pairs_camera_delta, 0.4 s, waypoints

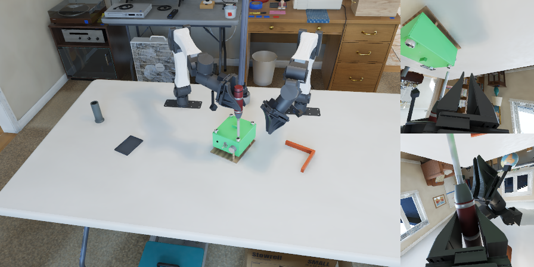R 151 -101 1219, 83 47 -29, 54 -55 64, 33. L 273 -11 1274, -57 75 34, 33 59 -74, 14. Camera 979, -5 -77 -64

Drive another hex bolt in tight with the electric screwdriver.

R: position x=+12 y=-25 z=+6 rotation rx=-0.9 ry=-1.8 rz=-1.5 grip=-10 | L: position x=+0 y=+0 z=+0 rotation rx=+0.1 ry=+0.1 rz=+0.0
